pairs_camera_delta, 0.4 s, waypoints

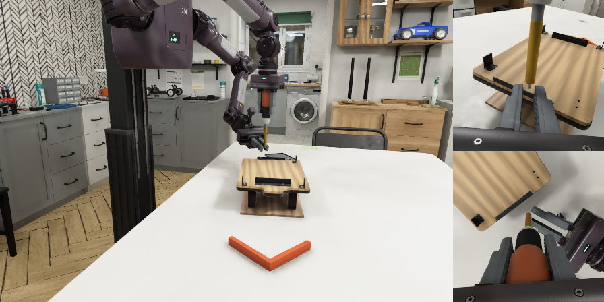R 137 -141 1124, -1 97 24, -79 -16 60, 34. L 132 -13 1171, 35 46 -82, -93 8 -36, 12. Base. Camera 395, 1 -97 -25

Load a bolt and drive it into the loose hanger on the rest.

R: position x=+3 y=-6 z=-3 rotation rx=+0.0 ry=-2.4 rz=-0.5 grip=-34 | L: position x=-9 y=-9 z=+23 rotation rx=+0.0 ry=+0.0 rz=-0.1 | base forward=+0 left=-1 turn_left=+0.0
